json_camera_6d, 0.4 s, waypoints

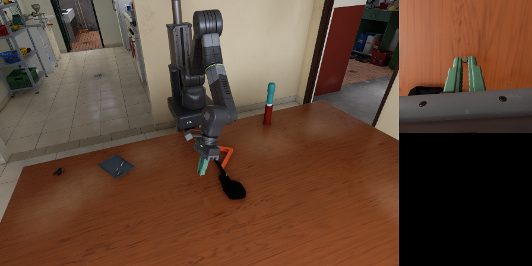R 7 146 926, -21 92 32, -47 -38 80, 8. Base. Camera 703, -4 -84 -55
{"arm": {"position": [0.007, 0.146, 0.926], "rotation": [-0.859, -0.015, -0.511, -0.468, -0.380, 0.798], "gripper": 0.008}, "base": [0.000, 0.000, 0.000]}

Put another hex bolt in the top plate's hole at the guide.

{"arm": {"position": [0.087, 0.164, 0.907], "rotation": [-0.754, -0.175, -0.633, -0.543, -0.376, 0.751], "gripper": 0.000}, "base": [0.000, 0.000, 0.000]}
